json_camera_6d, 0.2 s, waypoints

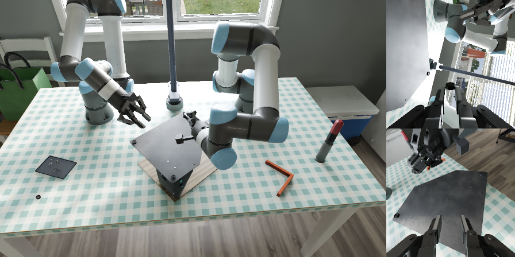R -199 -33 967, 68 66 32, -47 73 -50, 33. L -13 -42 959, -39 -48 79, -23 -78 -58, 16. Camera 1638, 1 -74 -67
{"right": {"position": [-0.199, -0.033, 0.967], "rotation": [0.567, -0.189, -0.802, -0.470, 0.725, -0.503], "gripper": 0.033}, "left": {"position": [-0.013, -0.042, 0.959], "rotation": [-0.893, 0.405, -0.195, -0.227, -0.780, -0.583], "gripper": 0.016}}

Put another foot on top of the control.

{"right": {"position": [-0.239, -0.010, 0.964], "rotation": [0.585, -0.026, -0.811, -0.520, 0.755, -0.399], "gripper": 0.033}, "left": {"position": [-0.007, -0.044, 0.969], "rotation": [-0.888, 0.443, -0.126, -0.326, -0.797, -0.508], "gripper": 0.009}}
